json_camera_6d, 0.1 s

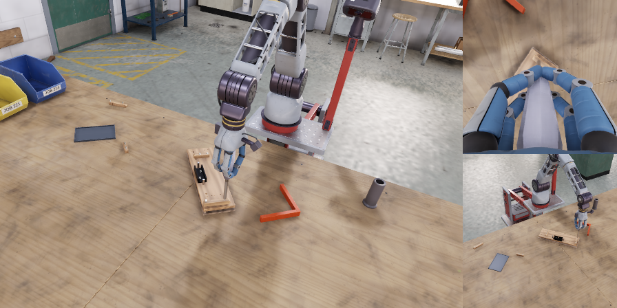R -11 45 953, -11 80 59, -59 43 -69, 0, tips 21 -2 144, 18 7 145, -18 3 145, -18 -6 144. Base. Camera 764, 9 -80 -59
{"arm": {"position": [-0.011, 0.045, 0.953], "rotation": [0.804, 0.416, -0.425, -0.585, 0.426, -0.690], "gripper": 0.000, "thumb": [0.021, -0.002, 0.144], "index": [0.018, 0.007, 0.145], "middle": [-0.018, 0.003, 0.145], "ring": [-0.018, -0.006, 0.144]}, "base": [0.000, 0.000, 0.000]}

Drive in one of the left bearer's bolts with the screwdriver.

{"arm": {"position": [-0.011, 0.046, 0.952], "rotation": [0.690, 0.486, -0.537, -0.716, 0.348, -0.605], "gripper": 0.000, "thumb": [0.018, 0.020, 0.129], "index": [0.018, -0.027, 0.121], "middle": [-0.018, -0.030, 0.119], "ring": [-0.018, 0.027, 0.121]}, "base": [0.000, 0.000, 0.000]}
